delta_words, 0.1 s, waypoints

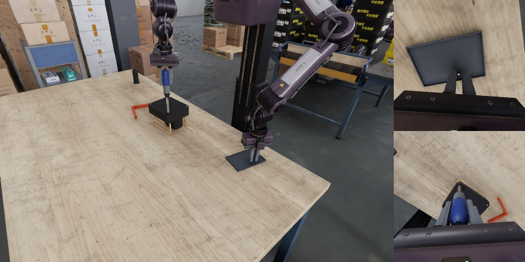R -130 357 926, 0 100 1, -99 0 10, 30. L 244 611 715, 1 100 0, 98 -1 18, 11. Base. Camera 1394, 1 55 83, 100 -1 0

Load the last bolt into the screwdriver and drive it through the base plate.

R up 1 near 1 tipaway 0 close 30 L down 7 near 1 tipaway 0 B500501500
